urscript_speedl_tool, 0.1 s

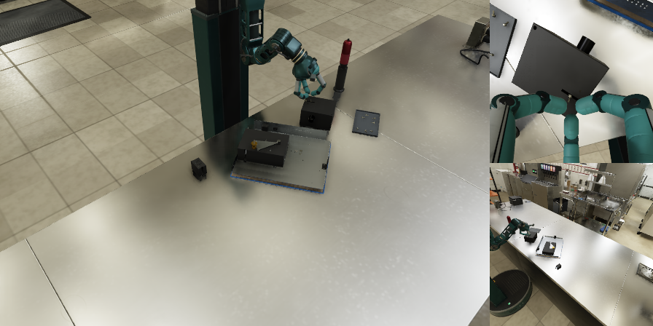R 244 833 1235, 23 97 -8, -92 24 32, 14, tips 0 -15 136, 13 8 136, -13 8 137. Base. Camera 932, 0 69 72, 100 0 0

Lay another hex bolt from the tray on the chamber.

speedl(in_tool([0.000, -0.006, -0.024, 0.00, 0.00, 0.00]), a=5)
rq_move(232)
set_thumb([0.000, 0.000, 0.000])
set_index([0.000, 0.000, 0.000])
set_middle([0.000, 0.000, 0.000])
set_base([0.000, 0.000, 0.00])
